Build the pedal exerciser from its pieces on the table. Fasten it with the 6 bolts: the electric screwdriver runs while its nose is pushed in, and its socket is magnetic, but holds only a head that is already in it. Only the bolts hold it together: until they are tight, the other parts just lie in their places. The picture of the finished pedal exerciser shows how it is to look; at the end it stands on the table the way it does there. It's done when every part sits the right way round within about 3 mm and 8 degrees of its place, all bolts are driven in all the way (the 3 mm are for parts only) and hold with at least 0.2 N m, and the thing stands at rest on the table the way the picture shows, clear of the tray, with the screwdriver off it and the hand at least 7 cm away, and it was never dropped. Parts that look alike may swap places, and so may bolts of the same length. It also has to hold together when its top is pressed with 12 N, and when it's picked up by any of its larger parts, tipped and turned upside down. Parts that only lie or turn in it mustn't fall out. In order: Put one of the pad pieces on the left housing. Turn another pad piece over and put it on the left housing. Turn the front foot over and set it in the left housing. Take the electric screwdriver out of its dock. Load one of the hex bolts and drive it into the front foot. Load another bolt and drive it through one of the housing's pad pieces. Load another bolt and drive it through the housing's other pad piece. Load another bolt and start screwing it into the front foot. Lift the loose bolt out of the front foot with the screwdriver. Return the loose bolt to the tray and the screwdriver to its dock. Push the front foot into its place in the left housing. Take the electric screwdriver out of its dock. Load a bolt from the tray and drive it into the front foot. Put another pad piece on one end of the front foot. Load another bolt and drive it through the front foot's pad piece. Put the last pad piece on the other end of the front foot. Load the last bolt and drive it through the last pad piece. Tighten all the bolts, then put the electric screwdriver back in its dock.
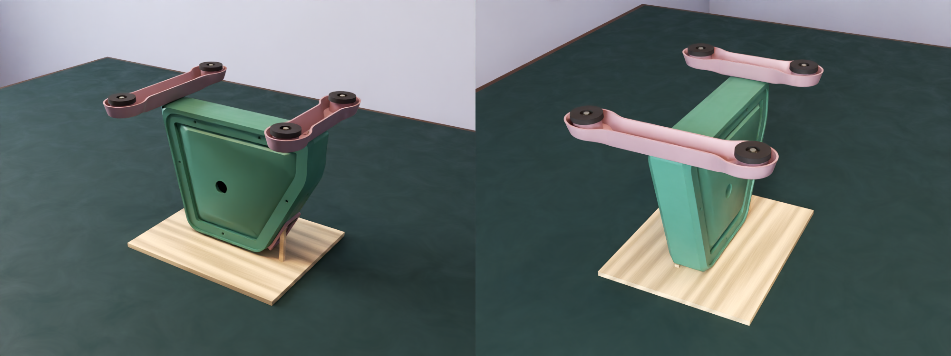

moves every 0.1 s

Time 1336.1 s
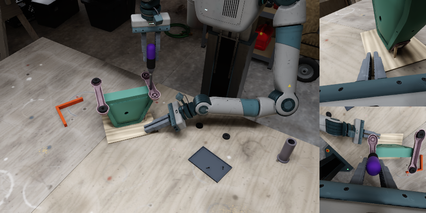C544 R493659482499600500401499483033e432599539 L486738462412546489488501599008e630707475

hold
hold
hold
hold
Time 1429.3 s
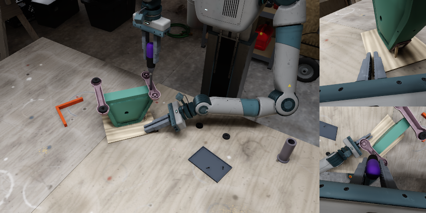C544 R494660482498600498418499557033e432596539 L486738462412546489488500599008e630707475

hold
hold
hold
hold
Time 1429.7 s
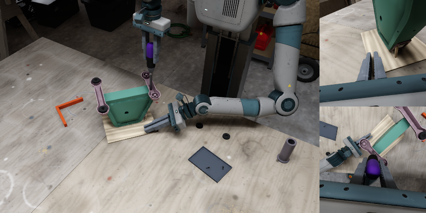C544 R494660482498600498418499557033e432596539 L486738462412546489488500599008e630707475

hold
hold
hold
hold
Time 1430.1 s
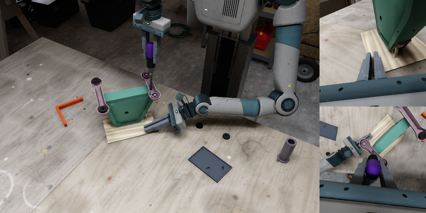C544 R494660482498600498418499557033e432596539 L486738462412546489488501599008e630707475

hold
hold
hold
hold
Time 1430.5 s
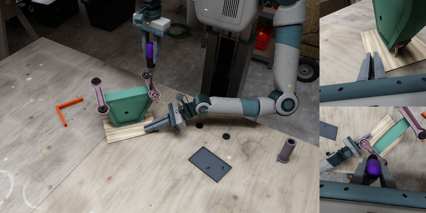C544 R494660482498600498418499557033e432596539 L486738462412546489488500599008e630707475

hold
hold
hold
hold
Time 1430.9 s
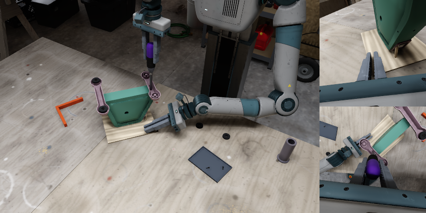C544 R494660482498600498418499557033e432596539 L486738462412546489488500599008e630707475

hold
hold
R499499498503500499500
R500500497505500503500
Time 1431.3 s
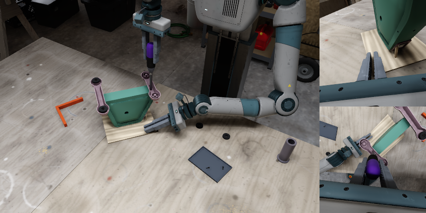C544 R494660482497600498418499557033e432596539 L486738462412546489488501599008e630707475

R502500496506500505500
R503501495
R503503496
R501506498
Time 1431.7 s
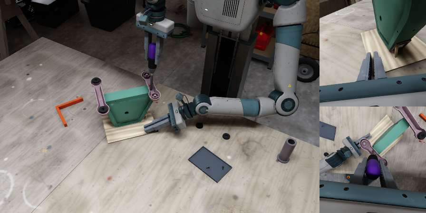C544 R495660480494600501418494557033e435595535 L486738462412546489488500599008e630707475

R500509500
R499510500503501500500
R499510500
R499509499
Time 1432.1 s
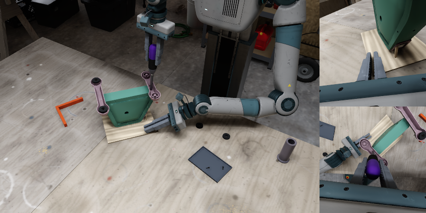C544 R495661481493600501418494557033e435595534 L486738462412546489488501599008e630707475

hold
hold
hold
hold
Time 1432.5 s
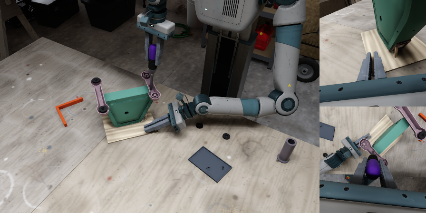C544 R496661481493600501418494557033e435595534 L486738463412546489488501599008e630707475

R498506499503500499500
R497502499502500497500
R494499500501500495500
R492497501500500494500
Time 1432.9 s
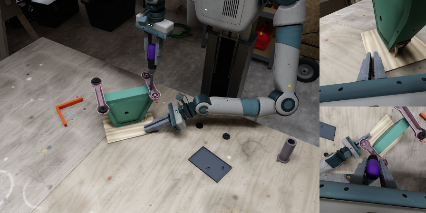C544 R495660481495600500418496557033e435595536 L486738463412546489488500599008e630707475

R492497502500500494500
hold
hold
hold
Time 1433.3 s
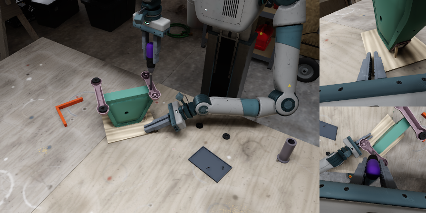C544 R494660482498600499418499557033e432596539 L486738463412546489488501599008e630707475

hold
hold
hold
hold
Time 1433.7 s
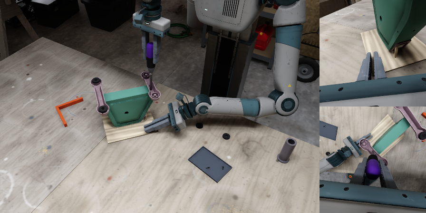C544 R494660482498600498418499557033e432596539 L486738463412546489488501599008e630707475

hold
hold
hold
hold
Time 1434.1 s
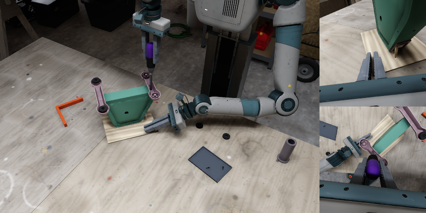C544 R494660482498600499418499557033e432596539 L486738463412546489488501599008e630707475

hold
hold
hold
hold
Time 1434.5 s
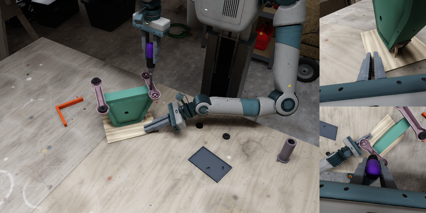C544 R494660482498600499418499557033e432596539 L486738463412546489488501599008e630707475

hold
hold
hold
hold
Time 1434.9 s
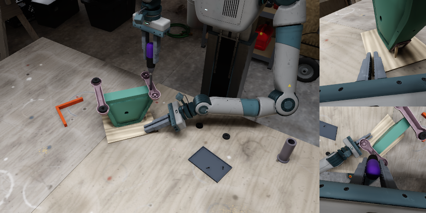C544 R494660482498600499418499557033e432596539 L486738463412546489488501599008e630707475

hold
hold
hold
hold
